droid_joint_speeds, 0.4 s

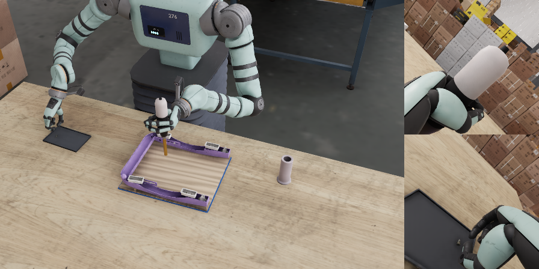R joints 7 49 -17 121 43 -81 72, 434 -303 35, 4 5 -100, 99 -15 3, 2, tips 15 29 90, 15 50 92, 5 36 63. L joints 16 23 -15 126 7 -49 134, 531 140 261, 65 -76 -1, -76 -65 6, 0, tips 13 -31 102, 17 -37 103, 4 -35 101. Torso joints 240. Base. Camera 1477 688 1132, -71 -28 -64, -37 93 1

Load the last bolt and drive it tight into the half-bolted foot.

[0.00, -0.40, 0.06, 0.03, -0.26, -0.61, 0.68, 0.97, 0.000, 0.000, 0.000, 0.000, 0.000, 0.000, 0.000, 0.000, 0.000, 0.00, 0.00, 0.00, 0.00, 0.00, 0.00, 0.00, 1.00, 0.000, 0.000, 0.000, 0.000, -0.001, 0.003, 0.000, 0.000, 0.000, 0.000, 0.000, 0.000, 0.000]
